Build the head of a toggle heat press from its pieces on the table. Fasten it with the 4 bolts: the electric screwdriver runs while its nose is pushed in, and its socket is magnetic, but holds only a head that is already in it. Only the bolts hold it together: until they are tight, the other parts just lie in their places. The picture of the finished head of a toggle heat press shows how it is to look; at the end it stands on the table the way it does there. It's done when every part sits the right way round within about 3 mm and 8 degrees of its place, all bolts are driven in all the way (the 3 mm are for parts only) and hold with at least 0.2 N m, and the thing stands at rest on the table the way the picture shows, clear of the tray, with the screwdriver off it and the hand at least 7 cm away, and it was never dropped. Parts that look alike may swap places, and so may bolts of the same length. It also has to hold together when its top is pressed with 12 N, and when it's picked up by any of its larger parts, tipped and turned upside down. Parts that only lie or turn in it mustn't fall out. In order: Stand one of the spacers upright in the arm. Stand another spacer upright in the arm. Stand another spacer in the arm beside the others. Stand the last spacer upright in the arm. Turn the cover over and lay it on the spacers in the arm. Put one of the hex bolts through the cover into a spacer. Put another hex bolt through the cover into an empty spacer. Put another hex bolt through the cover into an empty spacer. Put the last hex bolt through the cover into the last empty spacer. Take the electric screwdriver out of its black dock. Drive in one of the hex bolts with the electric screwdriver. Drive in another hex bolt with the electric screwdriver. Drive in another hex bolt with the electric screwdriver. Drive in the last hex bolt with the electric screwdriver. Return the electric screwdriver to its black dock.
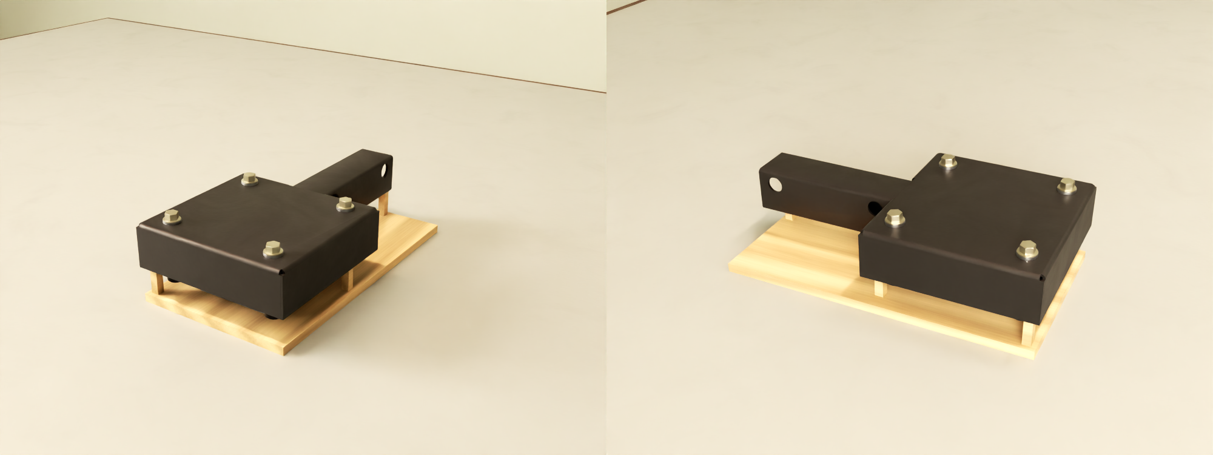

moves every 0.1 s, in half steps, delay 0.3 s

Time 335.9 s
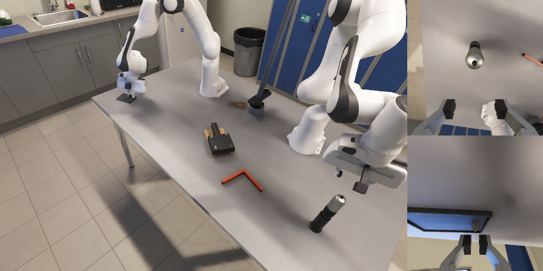C544 R382707550485588455595500470010e456572578 L622645349500600500414500551056e640547458

hold
R500500500
hold
hold
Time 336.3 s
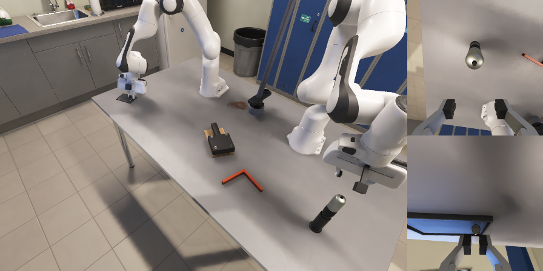C544 R382708551485588455595500469010e455572578 L622645349500600500414500551056e640547458

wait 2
R498504499
R498506499
R498506499
hold
R499502502
R497502500
R496502502
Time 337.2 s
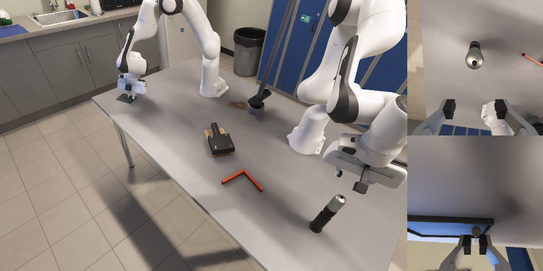C544 R382709550486588455595500470010e455573578 L622645349500600500414500551056e640547458

hold
hold
R500502500
R500504500
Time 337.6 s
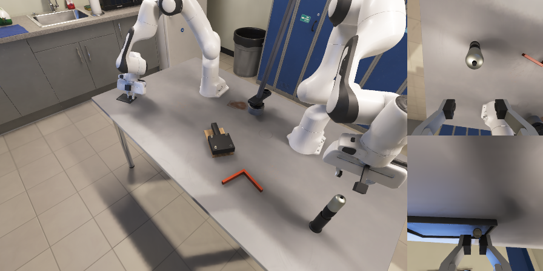C544 R381710551485588455595500469010e454574578 L622645349500600500414500551056e640547458

R500504500
hold
hold
R500500500500500500489
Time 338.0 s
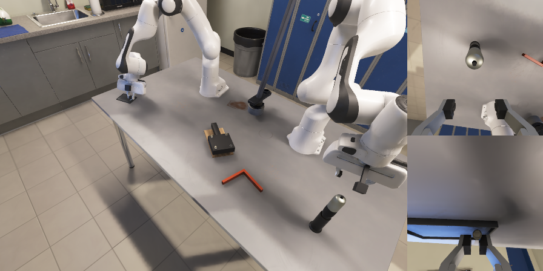C544 R381710551486588455595500469010e454574579 L622645349500600500414500551056e640547458

hold
hold
hold
hold
hold
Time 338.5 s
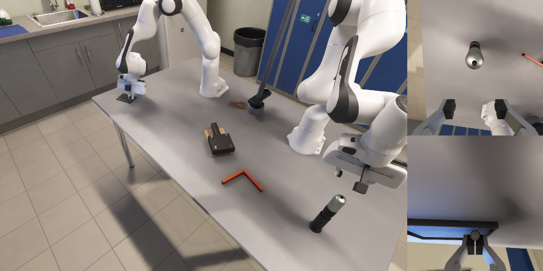C544 R381710551485588455595500469001e454574579 L622645349500600500414500551056e640547458

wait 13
R500490500
R501476498
R508456494503496500500
R520446483504492498500
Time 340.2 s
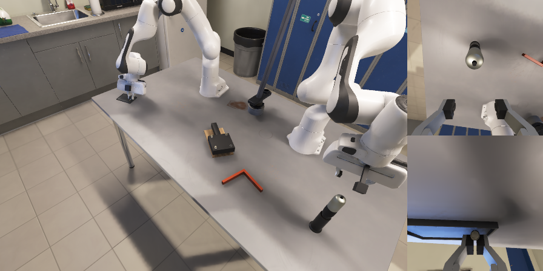C544 R381710551485588455595500469003e454574579 L622645349500600500414500551056e640547458

R542450465511484496500
R565466448518476495500
R578476435521470497500
R581480435521470497500 L500500500
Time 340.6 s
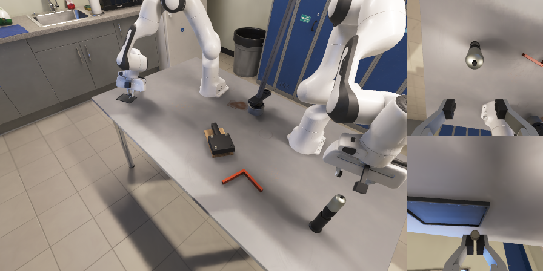C544 R383702549487589456596500472003e460568577 L622645349500600500414500551056e640547458

R582480434521470497500
R581478432523470499500
R581480432523468501500
R582482437523468501500
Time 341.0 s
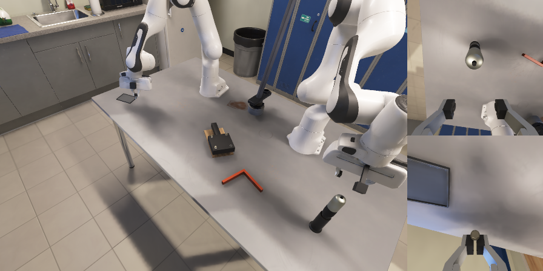C544 R398696537496594467600501491003e471561569 L622645349500600500414500551056e640547458

R584484438521468503500
R582484437521468503500
R584488438520468504500
R584490441522468506500
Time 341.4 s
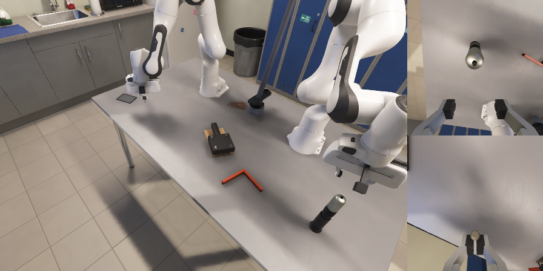C544 R416692523502599483599500514003e482556564 L622645349500600500414500551056e640547458

R584492443520468507500
R584494444519470509500
R586496445519470509500
R589498445518468510500
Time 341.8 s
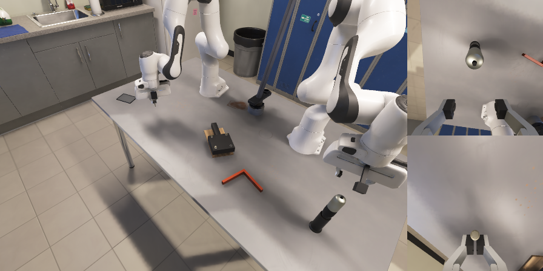C544 R433689510500600499593500536003e491553561 L622645349500600500414500551056e640547458

R587498446516468512500
R587500449518468513500
R586500450518468513500
R586500450517468515500
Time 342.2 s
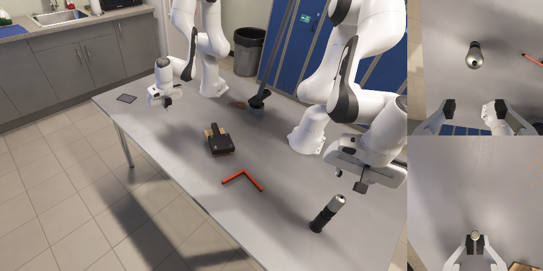C544 R452688498491599513583500556003e497552559 L622645349500600500414500551056e640547458

R586500450514470515500
R586500450514470518500
R584500446513468519500
R583500445511468518500
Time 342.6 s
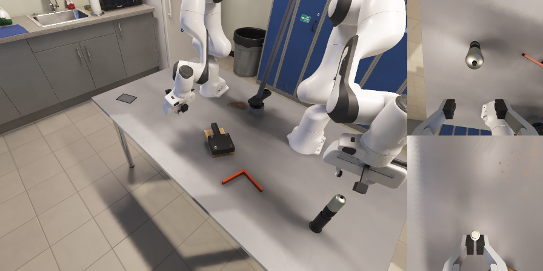C544 R470688487477595521567500574003e502553554 L622645349500600500414500551056e640547458

R583500445511468518500
R584500443510470519500
R587502440507470522500
R585502439507468522500
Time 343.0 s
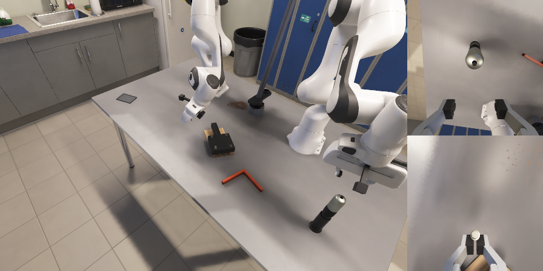C544 R488688476460589522549500587003e506556546 L622645349500600500414500551056e640547458

R584502441504468522500
R583502442504468522500
R584502441501468523500
R585504439501468523500
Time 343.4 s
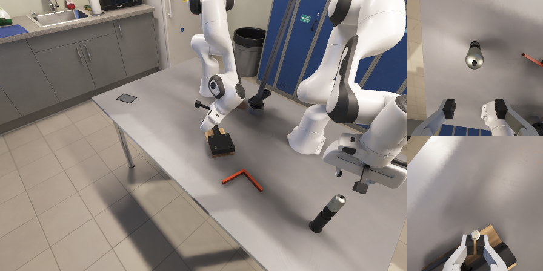C544 R506688464443580517528500596003e511561535 L622645349500600500414500551056e640547458

R588504439500468521500
R587504440499468523500
R580500445497468521500
R569500452496472520500
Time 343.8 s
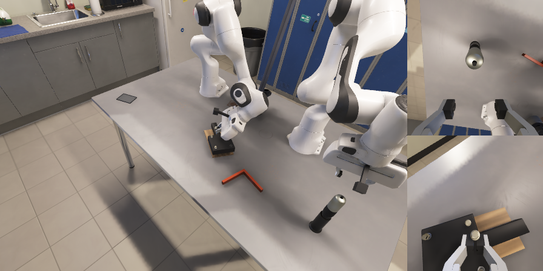C544 R524688451428569504506500600003e520569525 L622645349500600500414500551056e640547458

R550500461497480516500
R534502474499486510500
R515500486499492504500
R504500495
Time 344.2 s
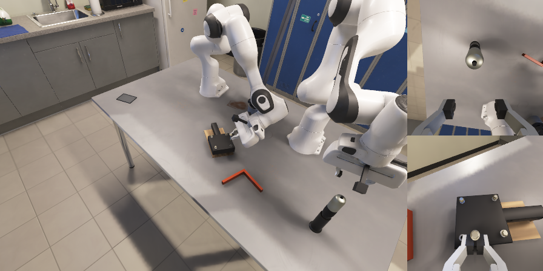C544 R541689439419558487484500599003e530578519 L622645349500600500414500551056e640547458

hold
hold
hold
R500500500
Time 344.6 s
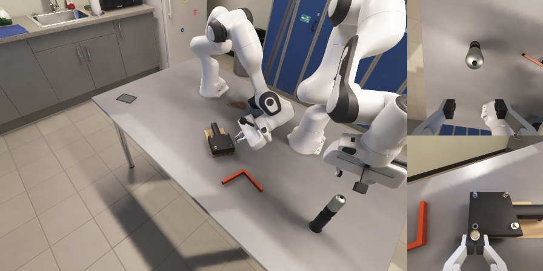C544 R545689436418554481478500597003e533581517 L622645349500600500414500551056e640547458

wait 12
R493502499
R480504496
R471508493
R474510496
R483510498
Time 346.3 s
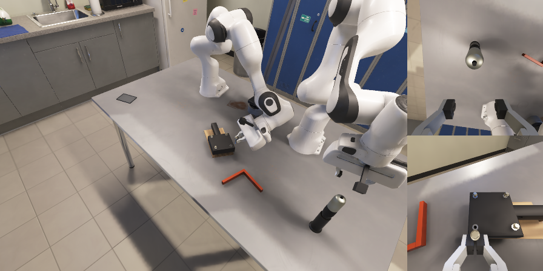C544 R544689436418554481478500597003e533581517 L622645349500600500414500551056e640547458

R493508499
hold
R500502500
hold
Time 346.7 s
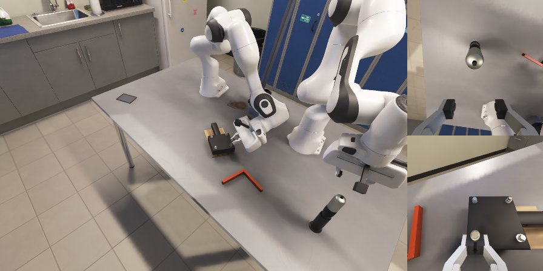C544 R540691435418554481478500597003e531581517 L622645349500600500414500551056e640547458

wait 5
R500502500
R501504498
hold
hold
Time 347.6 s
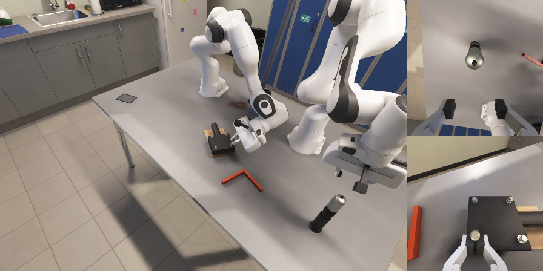C544 R540691435418554481478500598003e531582516 L622645349500600500414500551056e640547458

R500502500
hold
R500504500
R500504500
R500504500
R500502500
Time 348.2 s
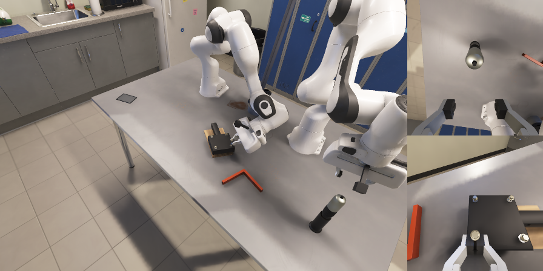C544 R540692435418554481478500598003e531582516 L622645349500600500414500551056e640547458

R500502500
R500502500
R500504500
R500504500
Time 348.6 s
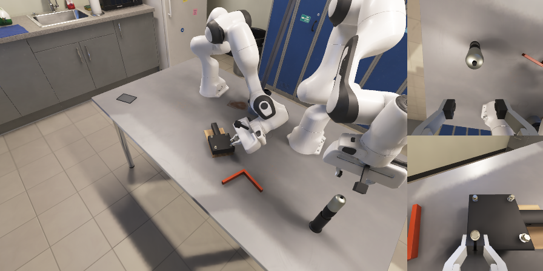C544 R540693435418554481478500598003e531583516 L622645349500600500414500551056e640547458

R500504500
R500504500
R499504502
R500504500
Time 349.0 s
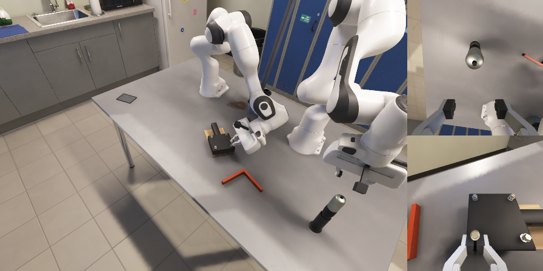C544 R540694435418554481478500598003e532583515 L622645349500600500414500551056e640547458

R500506500
R500506500
hold
R501500498
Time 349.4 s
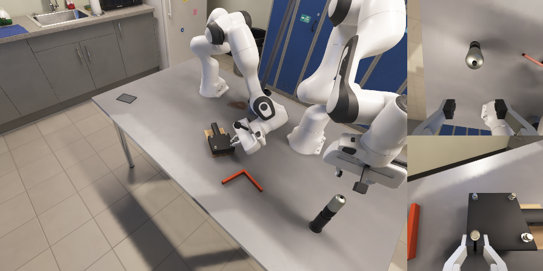C544 R540694435418554481478500598003e532584515 L622645349500600500414500551056e640547458

hold
hold
hold
R500500500500500500514
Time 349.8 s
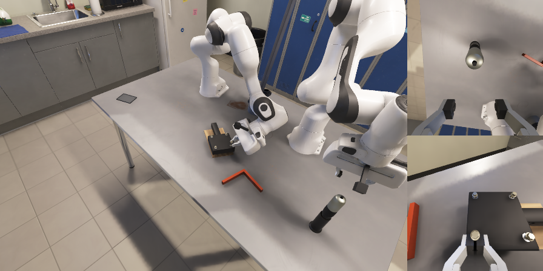C544 R540695435418554481478500598003e532584515 L622645349500600500414500551056e640547458

R500500500500500500513
hold
hold
hold
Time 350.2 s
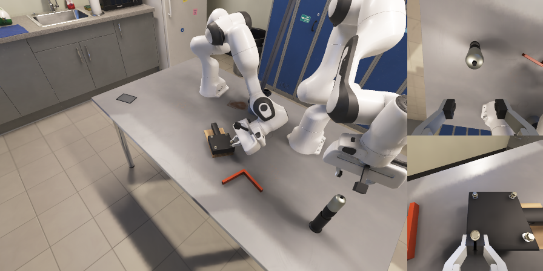C544 R540695435418554481478500598007e532584515 L622645349500600500414500551056e640547458

hold
hold
hold
hold
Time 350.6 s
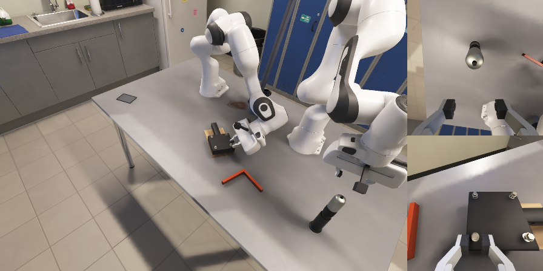C544 R540695435418554481478500598016e532584515 L622645349500600500414500551056e640547458

hold
hold
hold
hold
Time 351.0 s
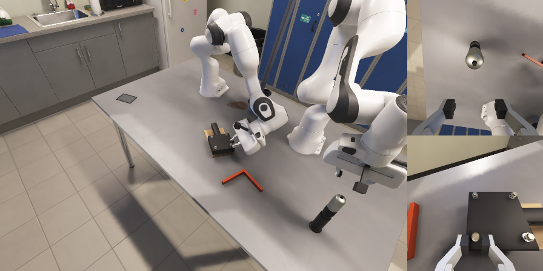C544 R540695435418554481478500598016e532584515 L622645349500600500414500551056e640547458

hold
hold
hold
hold
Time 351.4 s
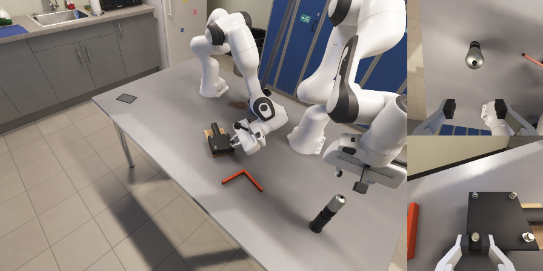C544 R540695435418554481478500598016e532584515 L622645349500600500414500551056e640547458

hold
hold
hold
hold
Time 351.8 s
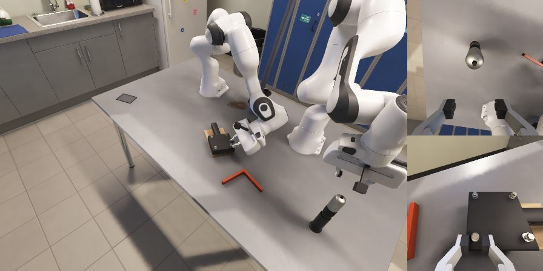C544 R540695435418554481478500598016e532584515 L622645349500600500414500551056e640547458

hold
hold
hold
hold
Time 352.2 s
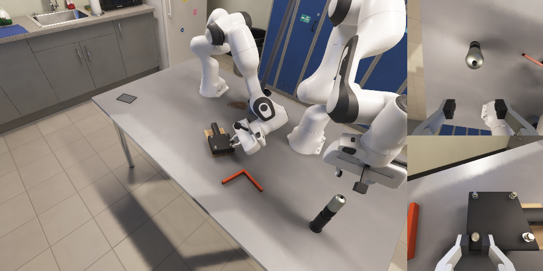C544 R540695435418554481478500598016e532584515 L622645349500600500414500551056e640547458

hold
hold
hold
hold
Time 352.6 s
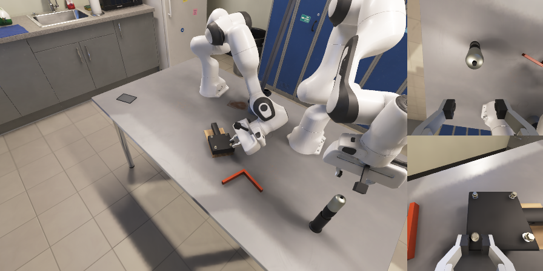C544 R540695435418554481478500598016e532584515 L622645349500600500414500551056e640547458

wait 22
R503492500
R506480502
R509462502
R507448504
R485442514500510497500
R454452531502522491500
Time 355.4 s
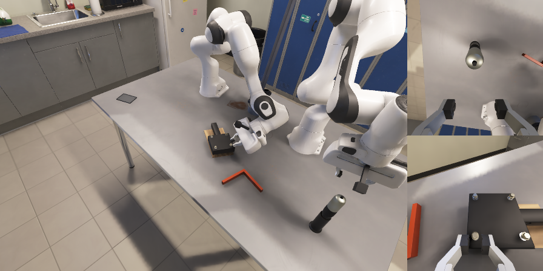C544 R541692435418554481478500597016e532583515 L622645349500600500414500551056e640547458

R428460546502532489500
R418464554502534486500
R417464558500536484500
R416464559500538484500
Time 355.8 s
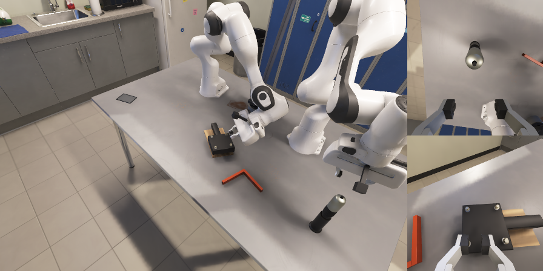C544 R535682439419557489487500599016e529575521 L622645349500600500414500551056e640547458

R419464559500538484500
R414464558499538486500
R413464557498536485500
R414466555496536486500
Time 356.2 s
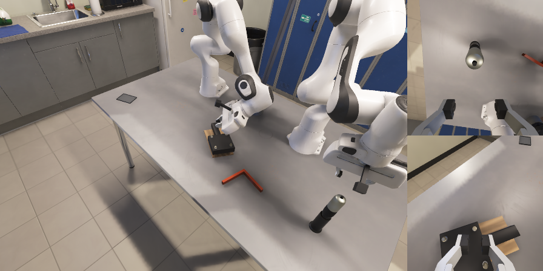C544 R518674451425565509513501599016e521565530 L622645349500600500414500551056e640547458

R414468552496536486500
R414472552496536486500
R413470551493536486500
R414468550492534488500
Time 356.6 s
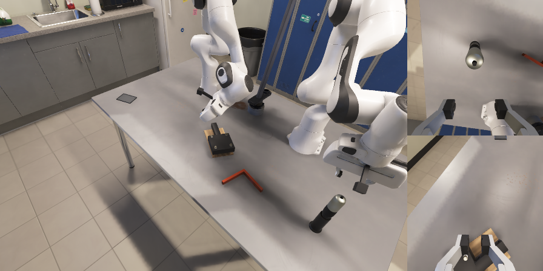C544 R500667463436573525537501593016e515557543 L622645349500600500414500551056e640547458

R414466547491532489500
R414466547492532491500
R414466550492534491500
R414466550491534489500
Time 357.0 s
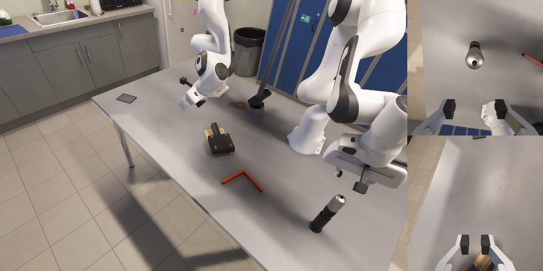C544 R482660474451580535559501581016e512552554 L622645349500600500414500551056e640547458

R415464548489536491500
R420464549489536491500
R423464552488534492500
R427462556487534494500
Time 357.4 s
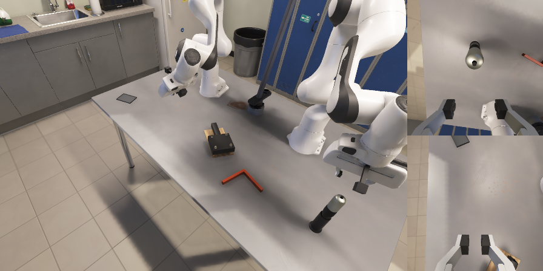C544 R464653484467586540577500564016e510549563 L622645349500600500414500551056e640547458

R430462556487536494500
R431462554488536495500
R434464554487534497500
R438466555487534497500
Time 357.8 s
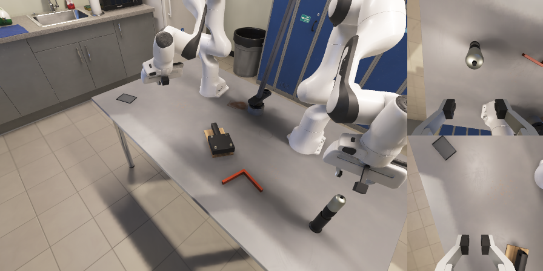C544 R448645496482591538591500542016e509548571 L622645349500600500414500551056e640547458

R440468554486534498500
R441470549487532499500
R452474540490524499500
R468482528493516499500
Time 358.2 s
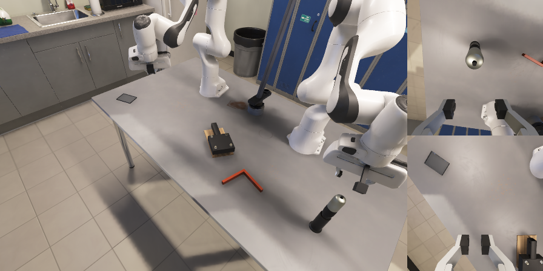C544 R434638507495595532599500517016e510547577 L622645349500600500414500551056e640547458

R482490514497510500500
hold
R499500502
hold
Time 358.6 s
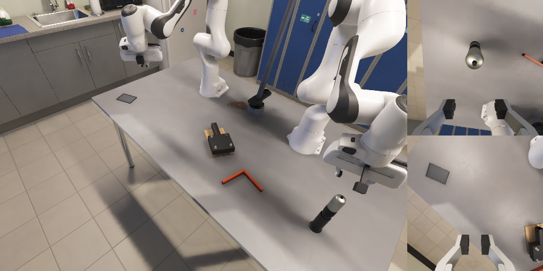C544 R425633515500597526600500500016e509547580 L622645349500600500414500551056e640547458

hold
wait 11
L495506493
L490516484
L484528473
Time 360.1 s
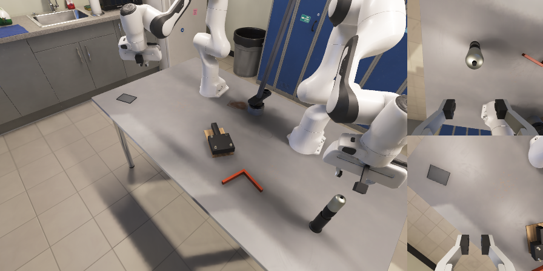C544 R425633515500597526600500500016e509547580 L622645349500600500414500551056e640547458

L479536466
L482540469
L487540475
L493538483
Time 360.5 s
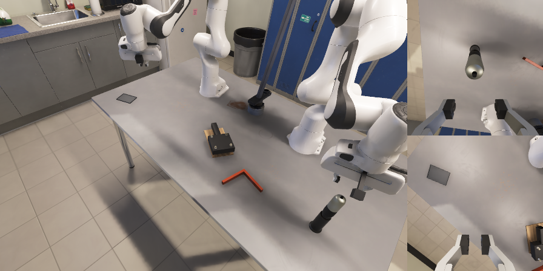C544 R425633515500597526600500500016e509547580 L620649345500600500414500551056e639547453

L497538492
L501534496
L501526498
L502516501
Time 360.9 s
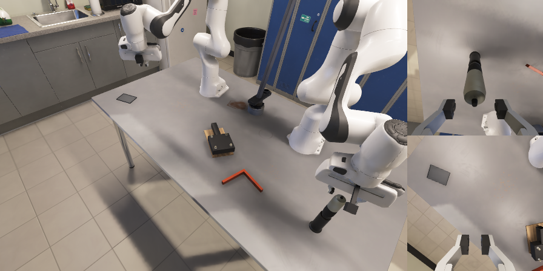C544 R425633515500597526600500500016e509547580 L617657340500600500414500551056e638548443

hold
hold
L500502500
hold
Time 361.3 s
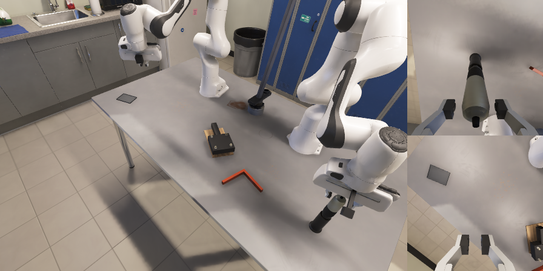C544 R425633515500597526600500500016e509547580 L617662340500600500414500551056e637548439

hold
hold
hold
hold
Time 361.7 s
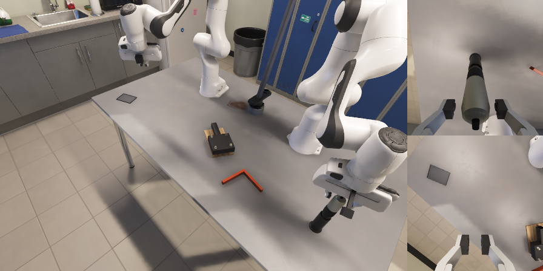C544 R425633515500597526600500500016e509547580 L617662340500600500414500551056e637548439

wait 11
L500502500
L498506499
L498508499
L498508499
hold
L500504500
L500502500500500500460
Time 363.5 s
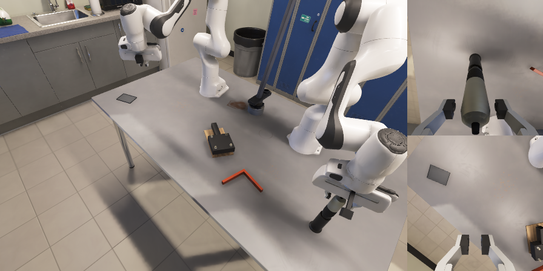C544 R425633515500597526600500500016e509547580 L617664340500600500414500551056e637549438

L500500500500500500460
L500498500500500500460
L500500500500500500460
L500500500500500500463
